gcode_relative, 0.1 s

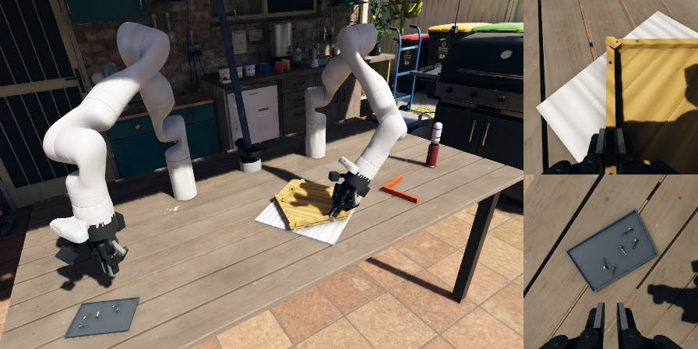R 517 -621 137, -8 -7 -99, -81 -58 10, 13. L 543 44 53, -15 -56 -82, -97 26 0, 9. Camera 1196 -536 641, -80 39 -46, 47 88 -7

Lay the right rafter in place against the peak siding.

T1 G91 G1 X1.0 Y-9.6 Z-4.2 A0.6 B-0.2 C-4.2 S12.5
T2 G91 G1 X0.0 Y0.0 Z0.0 A0.0 B0.0 C0.0 S0.2
